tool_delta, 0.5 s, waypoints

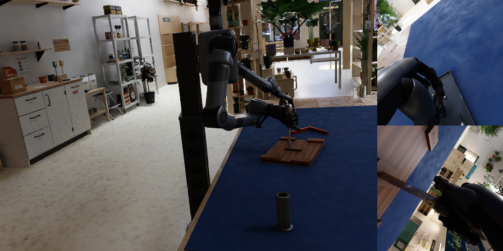R 433 431 1471, 20 19 -96, 97 10 23, 0, tips 66 96 78, 24 35 80, 6 29 70, -12 26 65. L 589 545 2179, 0 100 0, -100 0 6, 0, tips 17 -41 107, 24 -52 109, 6 -44 68, -13 -42 61. Base. Camera 576, -3 25 97, 99 11 0

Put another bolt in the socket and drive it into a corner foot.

R499515470505474486500t501499501i500500492m500503493r500504494 L499500500500500500500t501498499i500503498m500500500r500501501 B500500500
